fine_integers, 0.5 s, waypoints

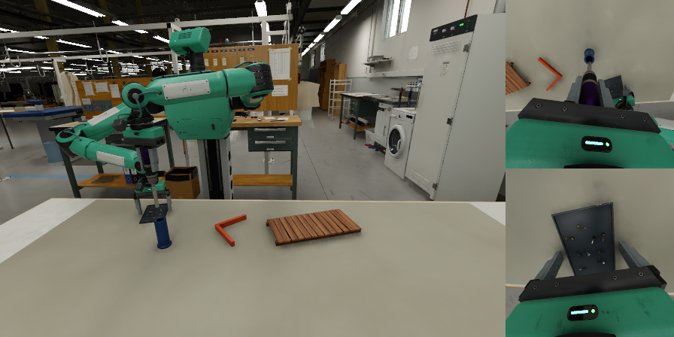R 442 -134 18, 0 0 -100, 26 -97 0, 110. L 649 -3 281, 0 0 -100, -26 -97 0, 29. Base. Camera 1320 382 515, -94 -10 -33, -9 100 -4
44158,-13360,1764,-31137,-4143,-25,10975,64889,-321,28145,31121,-4061,11,2943,0,0,0

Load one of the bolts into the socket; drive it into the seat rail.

44134,-13371,7319,-31154,-4151,-38,10975,64882,-333,28246,31124,-4069,15,32,-2,-10,-2
